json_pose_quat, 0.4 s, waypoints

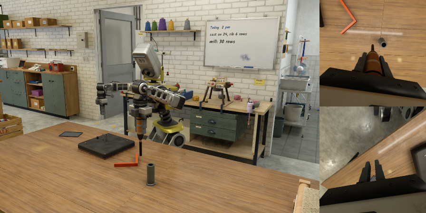R 372 -241 142, 0 0 -100, -18 98 0, 14. L 383 600 264, 0 0 -100, -37 93 0, 35. Base. Camera 813 1694 666, -43 -87 -24, -90 44 0
{"right": {"position": [0.372, -0.241, 0.142], "rotation": [0.001, -0.089, 0.996, -0.002], "gripper": 0.014}, "left": {"position": [0.383, 0.600, 0.264], "rotation": [0.002, 0.189, -0.982, 0.002], "gripper": 0.035}, "base": [0.000, 0.000, 0.000]}

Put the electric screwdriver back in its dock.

{"right": {"position": [0.371, -0.241, 0.142], "gripper": 0.013}, "left": {"position": [0.353, 0.656, 0.254], "rotation": [0.001, 0.192, -0.981, 0.002], "gripper": 0.025}}
